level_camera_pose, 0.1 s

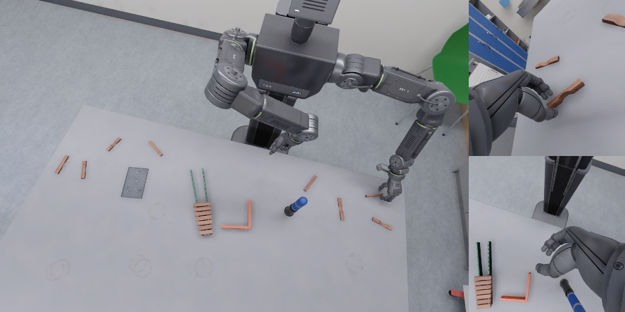R 189 847 395, -54 74 -40, 32 63 71, 25, tips 13 21 104, 20 58 105, 6 58 105, -8 34 55, -18 33 50. L 762 1111 302, -1 100 0, -11 0 99, 26, tips 13 -20 105, 20 -58 106, 5 -59 106, -8 -33 56, -18 -33 50. Base. Camera 1137, 5 92 40, 100 -5 0
R547712349446574460532563571025t500500500i500500500m500500500r500500500l500500500 L691778326499600500489500599026t500500500i500500500m500500500r500500500l500500500 B500500500

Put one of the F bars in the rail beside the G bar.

R547712349446574460532563571024r500499499l501500500 L691781326499600500489500599026t500499500
